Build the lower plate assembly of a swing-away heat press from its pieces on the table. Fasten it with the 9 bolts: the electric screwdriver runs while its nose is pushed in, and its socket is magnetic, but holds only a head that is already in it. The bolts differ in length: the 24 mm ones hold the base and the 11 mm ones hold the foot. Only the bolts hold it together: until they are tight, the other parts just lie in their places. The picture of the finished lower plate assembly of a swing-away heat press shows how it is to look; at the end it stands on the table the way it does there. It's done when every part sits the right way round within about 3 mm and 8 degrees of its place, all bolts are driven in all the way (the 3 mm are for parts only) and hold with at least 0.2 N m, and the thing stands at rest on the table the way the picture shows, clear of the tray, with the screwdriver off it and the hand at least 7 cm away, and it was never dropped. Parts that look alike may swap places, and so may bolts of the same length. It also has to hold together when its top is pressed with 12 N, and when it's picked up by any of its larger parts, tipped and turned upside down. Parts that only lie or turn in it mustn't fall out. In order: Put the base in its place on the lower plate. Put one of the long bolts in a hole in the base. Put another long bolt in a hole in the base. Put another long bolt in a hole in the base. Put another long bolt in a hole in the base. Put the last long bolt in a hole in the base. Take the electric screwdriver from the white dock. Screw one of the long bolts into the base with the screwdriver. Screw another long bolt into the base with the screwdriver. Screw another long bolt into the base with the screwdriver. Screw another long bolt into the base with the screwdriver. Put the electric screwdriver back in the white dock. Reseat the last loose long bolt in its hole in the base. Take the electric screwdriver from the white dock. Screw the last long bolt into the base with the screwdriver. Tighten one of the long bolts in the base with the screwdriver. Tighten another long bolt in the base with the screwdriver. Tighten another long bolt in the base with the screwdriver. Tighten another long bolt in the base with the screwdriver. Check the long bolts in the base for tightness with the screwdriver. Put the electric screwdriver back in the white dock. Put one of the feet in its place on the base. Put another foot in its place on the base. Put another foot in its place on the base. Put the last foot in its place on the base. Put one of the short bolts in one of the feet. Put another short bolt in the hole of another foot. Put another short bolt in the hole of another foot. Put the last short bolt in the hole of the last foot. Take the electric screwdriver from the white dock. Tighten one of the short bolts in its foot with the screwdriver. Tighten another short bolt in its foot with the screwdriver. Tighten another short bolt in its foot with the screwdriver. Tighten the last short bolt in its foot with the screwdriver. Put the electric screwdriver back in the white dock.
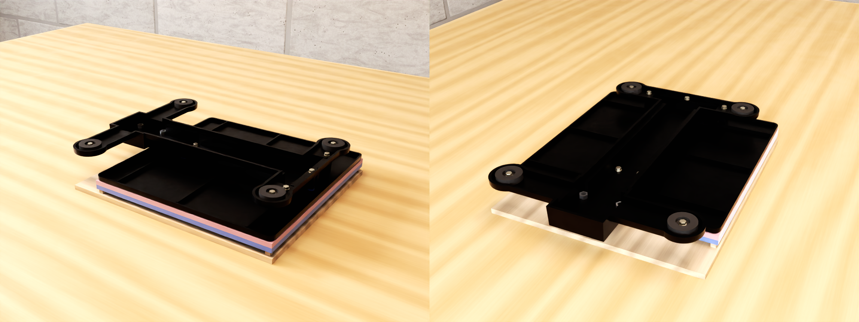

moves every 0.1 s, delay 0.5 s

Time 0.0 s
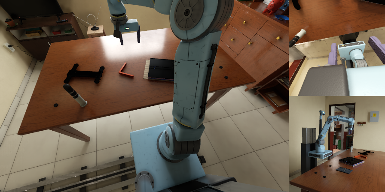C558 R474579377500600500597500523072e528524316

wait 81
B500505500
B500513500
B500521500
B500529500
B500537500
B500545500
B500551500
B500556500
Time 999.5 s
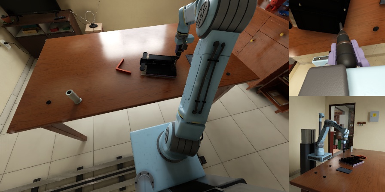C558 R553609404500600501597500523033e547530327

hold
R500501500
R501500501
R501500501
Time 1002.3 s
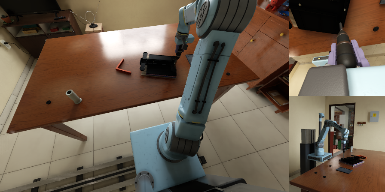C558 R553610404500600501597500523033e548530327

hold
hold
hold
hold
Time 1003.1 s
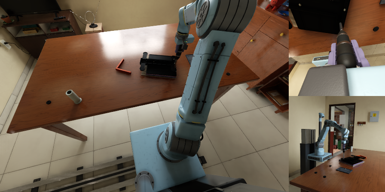C558 R553610404500600501597500523033e548530327

hold
hold
hold
hold
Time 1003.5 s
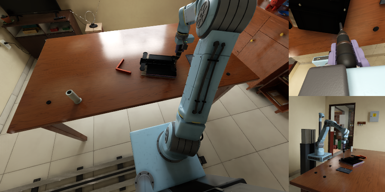C558 R553610404500600501597500523033e548530327

hold
hold
hold
hold
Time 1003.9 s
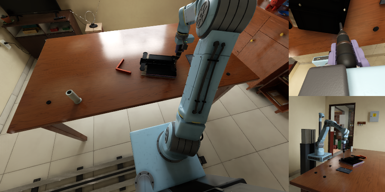C558 R553610404500600501597500523033e548530327

hold
hold
hold
hold
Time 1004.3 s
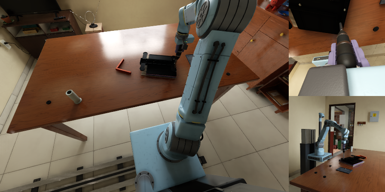C558 R553610404500600501597500523033e548530327

hold
hold
hold
hold
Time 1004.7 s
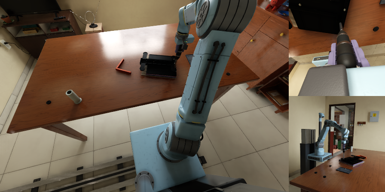C558 R553610404500600501597500523033e548530327

hold
hold
hold
hold
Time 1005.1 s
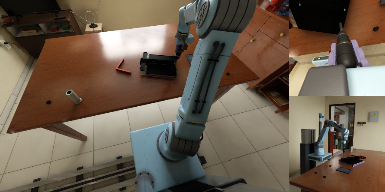C558 R553610404500600501597500523033e548530327

hold
hold
hold
hold
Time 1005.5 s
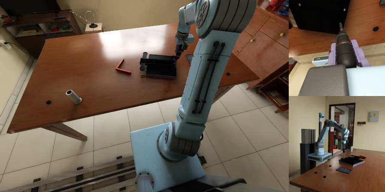C558 R553610404500600501597500523033e548530327

hold
hold
hold
hold
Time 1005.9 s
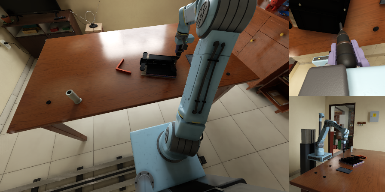C558 R553610404500600501597500523033e548530327

hold
hold
hold
hold
